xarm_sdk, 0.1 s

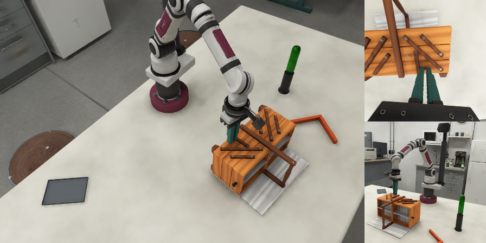R 397 -124 172, 0 0 -100, -27 -96 0, 6. Camera 645 -603 921, -44 45 -78, 77 64 -6
arm.set_servo_cartesian([396.6, -123.8, 172.0, 179.8, 0.0, -15.9])
arm.set_gripper_position(65)

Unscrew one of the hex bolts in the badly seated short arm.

arm.set_gripper_position(52)
